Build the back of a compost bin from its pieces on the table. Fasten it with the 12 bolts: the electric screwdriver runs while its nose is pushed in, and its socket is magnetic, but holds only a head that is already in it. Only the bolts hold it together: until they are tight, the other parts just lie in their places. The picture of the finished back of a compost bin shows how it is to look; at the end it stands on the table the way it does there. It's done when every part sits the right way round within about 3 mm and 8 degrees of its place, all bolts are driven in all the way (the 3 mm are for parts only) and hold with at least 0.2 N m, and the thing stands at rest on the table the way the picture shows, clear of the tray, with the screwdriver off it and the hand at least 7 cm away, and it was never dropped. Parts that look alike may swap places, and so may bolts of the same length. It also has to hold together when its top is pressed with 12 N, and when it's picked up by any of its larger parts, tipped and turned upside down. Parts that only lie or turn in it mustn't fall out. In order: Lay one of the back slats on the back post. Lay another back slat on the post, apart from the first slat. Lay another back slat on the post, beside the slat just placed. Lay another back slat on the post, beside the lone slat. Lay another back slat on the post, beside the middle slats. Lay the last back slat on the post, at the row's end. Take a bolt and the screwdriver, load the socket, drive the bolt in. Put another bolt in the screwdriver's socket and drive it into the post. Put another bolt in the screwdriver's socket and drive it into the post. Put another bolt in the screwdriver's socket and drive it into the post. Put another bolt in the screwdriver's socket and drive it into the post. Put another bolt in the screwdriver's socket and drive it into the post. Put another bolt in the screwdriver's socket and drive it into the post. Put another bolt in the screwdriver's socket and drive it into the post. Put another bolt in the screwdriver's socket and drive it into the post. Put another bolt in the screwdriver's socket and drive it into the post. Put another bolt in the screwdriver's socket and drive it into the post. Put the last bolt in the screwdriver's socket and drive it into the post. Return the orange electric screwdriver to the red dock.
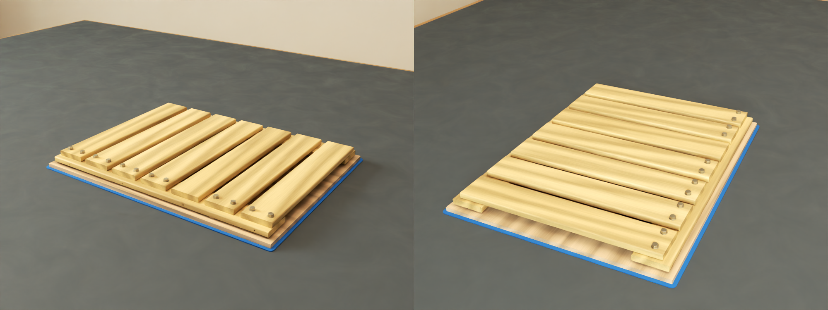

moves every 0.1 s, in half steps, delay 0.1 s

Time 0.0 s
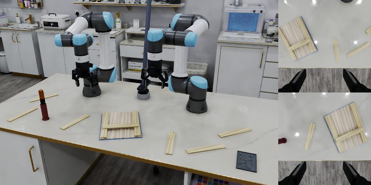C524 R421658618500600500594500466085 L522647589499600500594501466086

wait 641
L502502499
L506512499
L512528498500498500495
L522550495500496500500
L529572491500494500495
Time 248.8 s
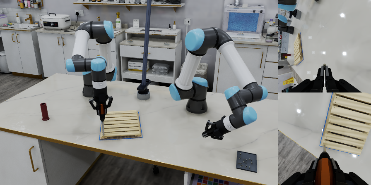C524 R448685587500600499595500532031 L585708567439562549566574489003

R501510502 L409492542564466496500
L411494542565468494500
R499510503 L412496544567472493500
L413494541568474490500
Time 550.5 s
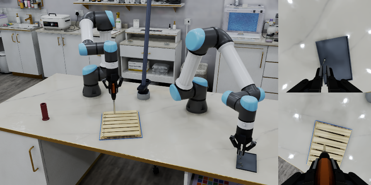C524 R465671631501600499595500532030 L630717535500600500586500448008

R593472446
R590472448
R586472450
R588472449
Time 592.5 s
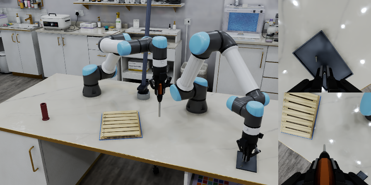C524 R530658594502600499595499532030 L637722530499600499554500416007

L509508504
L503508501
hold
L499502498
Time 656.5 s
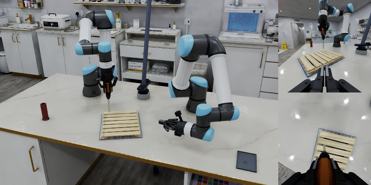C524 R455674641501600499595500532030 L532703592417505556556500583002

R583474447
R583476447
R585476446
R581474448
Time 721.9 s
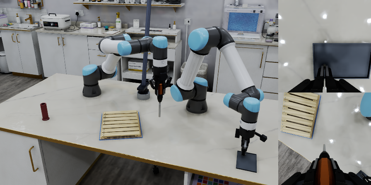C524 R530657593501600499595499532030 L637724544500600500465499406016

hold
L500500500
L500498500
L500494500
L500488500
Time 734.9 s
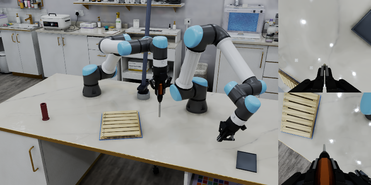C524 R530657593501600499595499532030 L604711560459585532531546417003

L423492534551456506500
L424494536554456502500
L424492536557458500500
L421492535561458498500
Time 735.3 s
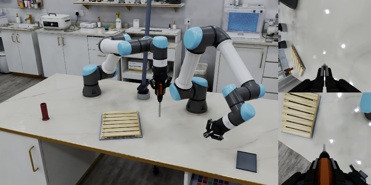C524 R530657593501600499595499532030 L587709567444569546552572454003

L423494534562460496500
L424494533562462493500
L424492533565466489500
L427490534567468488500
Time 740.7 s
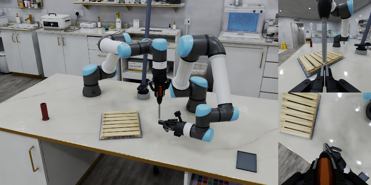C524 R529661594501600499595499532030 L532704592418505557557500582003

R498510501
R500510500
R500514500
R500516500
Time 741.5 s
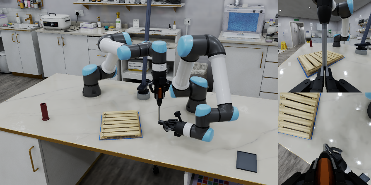C524 R529664594502600498595499532030 L531704592418506557557500582003

R500500500
R500498500
hold
hold
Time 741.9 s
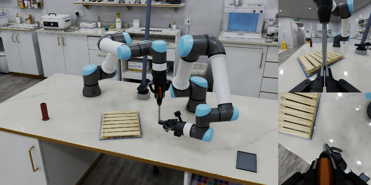C524 R529663594502600499595499532030 L531704593418505557557500582003

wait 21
L500500500500500500514
L500500500500500500503
R500496500 L503498498
R500492500 L510496494
R497486502 L522494486
R493478504 L535492476
R482476512 L550486466
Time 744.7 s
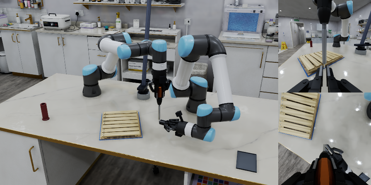C524 R529661594501600499595499532030 L535703590418505556557500582008

R464484527 L561476457
R447494541 L570466452
R433502553 L571462454
R422508562 L568462453
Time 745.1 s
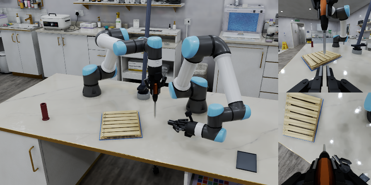C524 R520659601502600498595499532030 L549697581417506556556500583008

R414510564 L563466456
R416512563 L548474467
R420510563 L533482477
R420510563 L517490486
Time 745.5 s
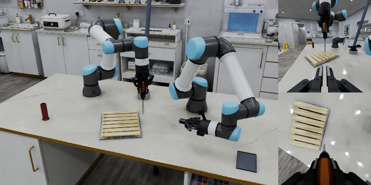C524 R502662614502600498595499532030 L561690573418506556556500583008

R420508558 L506496494
R417510560
R419512561
R422512562
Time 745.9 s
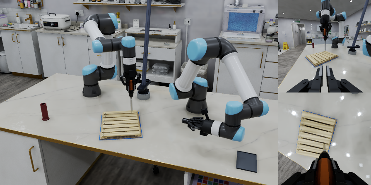C524 R484665628502600498595499532030 L563689571418505556556500583008

R420512563
R419512561
R422512557
R424512556
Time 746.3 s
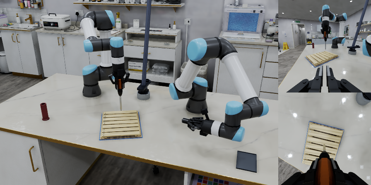C524 R466668641502600498595499532030 L563689571418505556557500582008

R424512556
R424512556
R431514552
R445518542
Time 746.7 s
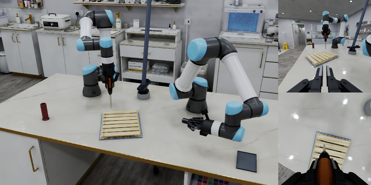C524 R449672653502600498595499532030 L563689571418505556557500582008

R462522530
R477520517
R490514508
R498506501
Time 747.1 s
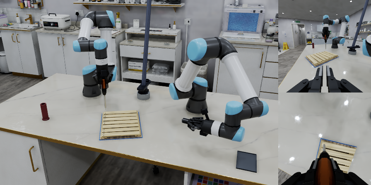C524 R442677659502600498595499532030 L563689571418505556557500582008

hold
hold
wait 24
R500500500
R500502500
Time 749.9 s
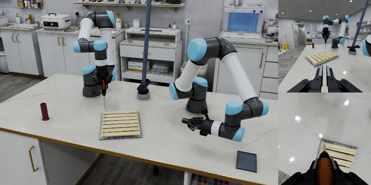C524 R442677659501600498595499532030 L563689571418505557557500582008

R501504502
R499506503
R499510503
R499508503
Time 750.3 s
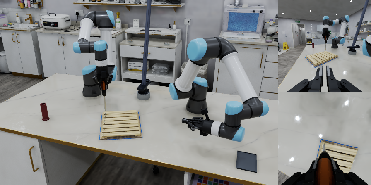C524 R442679660501600499595499532030 L563689571418505557557500582008

R501506502
R500506500
R500508500
R500508500
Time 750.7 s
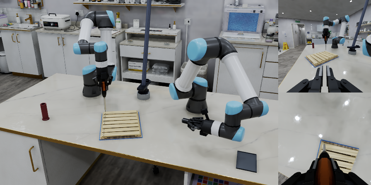C524 R442681660501600498595499532030 L563689571418505557557500582008

R500508500
R500508500
R500508500
hold
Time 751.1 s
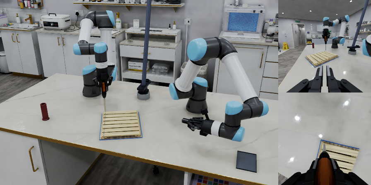C524 R442681660501600498595499532030 L563689571418505557557500582008

hold
R500498500
hold
hold
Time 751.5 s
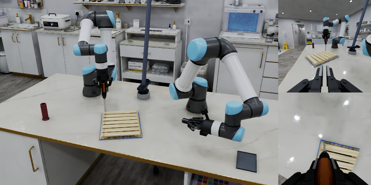C524 R442683660501600498595499532030 L563689571418505557557500582008

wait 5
R500500500
R500504500
R500508500
R500510500
R498512501
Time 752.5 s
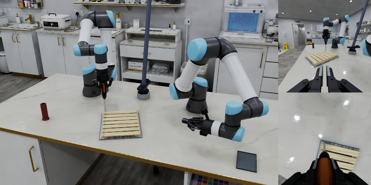C524 R442683660502600498595499532030 L563689571418505557557500582008

R499512503
hold
R500510500
R500510500
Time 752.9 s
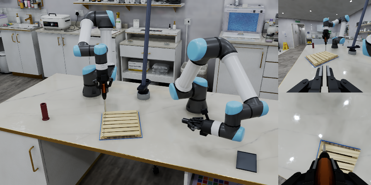C524 R442684660502600498595499532030 L563689571418505556557500582008

hold
hold
hold
hold
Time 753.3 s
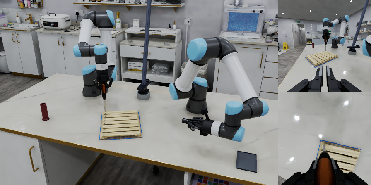C524 R442684659501600499595499532030 L563689571418505557557500582008

hold
hold
R499510503
hold
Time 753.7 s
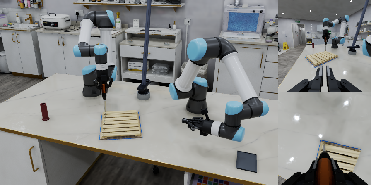C524 R442684660501600499595499532030 L563689571418505557557500582008

hold
hold
R500508500
R500510500
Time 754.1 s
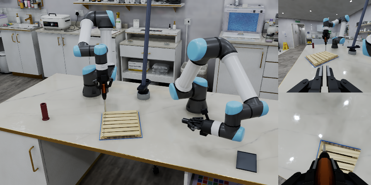C524 R442684660502600498595499532030 L563689571418505557557500582008

hold
hold
hold
hold
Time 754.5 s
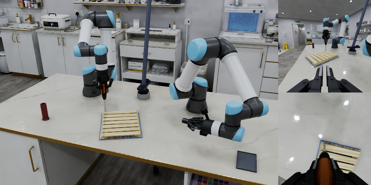C524 R442684659501600499595499532030 L563689571418505557557500582008

hold
hold
hold
R501508502
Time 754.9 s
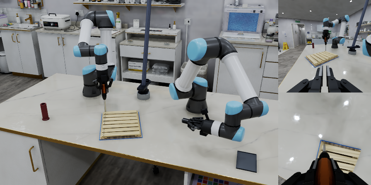C524 R442685659501600499595499532030 L563689571418505557557500582008

R501510502
hold
hold
hold
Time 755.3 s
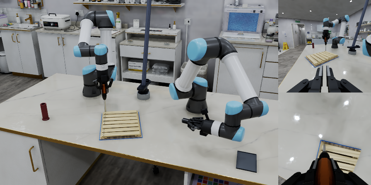C524 R442685660501600499595499532030 L563689571418505557557500582008

hold
hold
hold
hold
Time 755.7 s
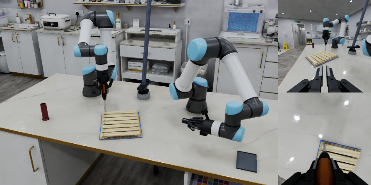C524 R442685660501600498595499532030 L563689571418505557557500582008

hold
hold
hold
hold
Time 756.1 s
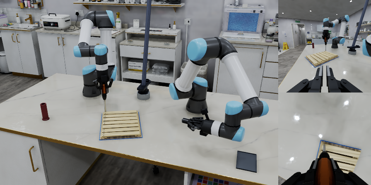C524 R442685660501600498595499532030 L563689571418505557557500582008

R498510501
hold
hold
hold
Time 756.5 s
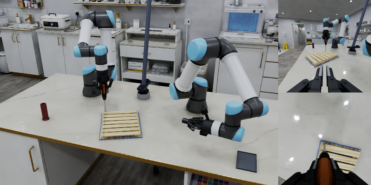C524 R442685659502600499595499532030 L563689571418505557557500582008

hold
hold
hold
hold
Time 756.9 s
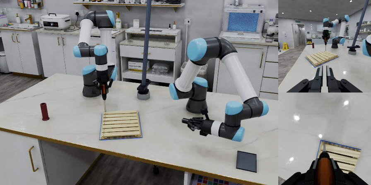C524 R442685659502600499595499532030 L563689571418505557557500582008

hold
R501510502
hold
hold
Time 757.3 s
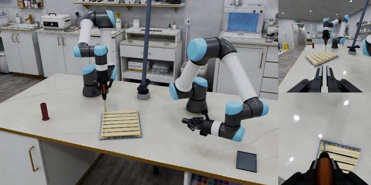C524 R442685659501600499595499532030 L563689571418505557557500582008

R498512501
hold
R499512503
hold
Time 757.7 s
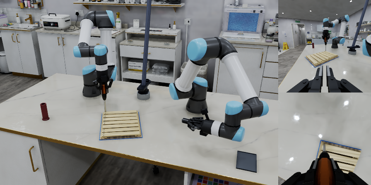C524 R442685659502600499595499532030 L563689571418505557557500582008

hold
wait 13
R501510502
R501506502
R500494500
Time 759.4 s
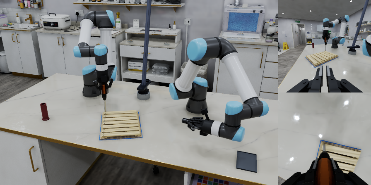C524 R442685660501600498595499532030 L563689571418505557557500582008

R497480499
R486468499500504500500
R468456495498508501500
R447456491500514500500
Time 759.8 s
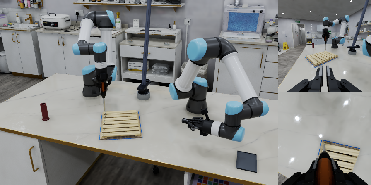C524 R438679659501600498596499529030 L563689571418505556557500582008

R429460491500520500500
R415462490500522500500
R407462490501522502500
R404466492501524502500
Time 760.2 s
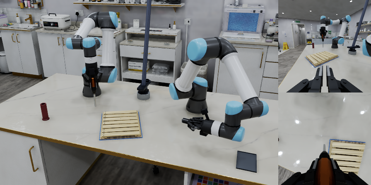C524 R421671657502600497599499514030 L563689571418505556557500582008

R404468492501524502500
R401468491501524502500
R403466490501524502500
R402466488501526502500
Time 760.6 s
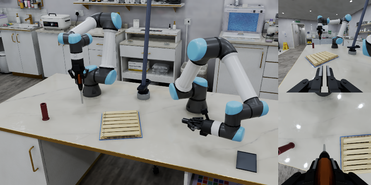C524 R399664655501600497600499496030 L563689571418505556557500582008

R404470487501524502500
R403470485500524500500
R403470485498524501500
R403470485499524503500
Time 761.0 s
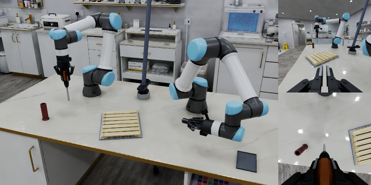C524 R378657652501600497597498477030 L563689571418505556557500582008

R401472486501524502500
R404472487500524500500
R405470489498524501500
R409474489499524503500
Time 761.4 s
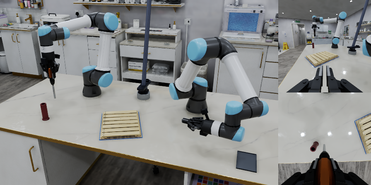C524 R357651649500600496592498460030 L563689571418505556557500582008

R419484490501520502500
R439498493500514500500
R460510495500510500500
R482514496
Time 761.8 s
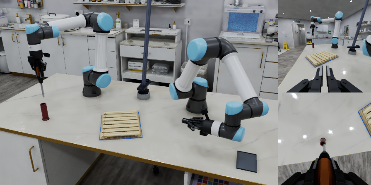C524 R343650647500600496586498449030 L563689571418505556557500582008

R496516500501502502500
R499510503
hold
hold
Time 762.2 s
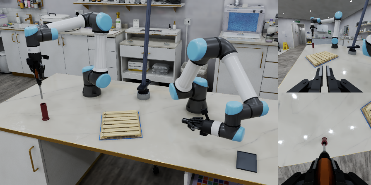C524 R342652648499600497586499448030 L563689571418505556557500582008

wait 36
R500500500
R500506500
R500514500
R500524500
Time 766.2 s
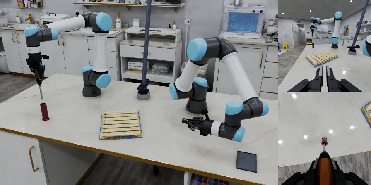C524 R342654648499600497586499449030 L563689571418505556557500582008

R498534501
R498544501
R500552500
R502554499
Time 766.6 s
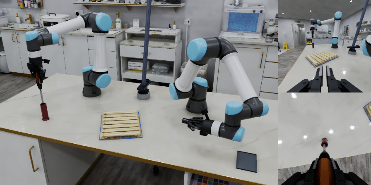C524 R342662648499600497586499449030 L563689571418505556557500582008

R502554499
R502552499
R502554499
R502552499
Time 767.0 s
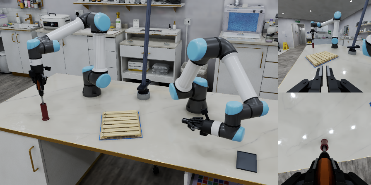C524 R342675647499600497586499449030 L563689571418505557557500582008

R502548499
R502540499
R501530502
R499522503
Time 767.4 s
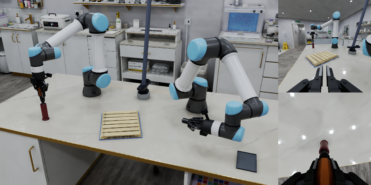C524 R343685647499600497586499448030 L563689571418505557557500582008

R498514501
R498508501
R499504503
hold
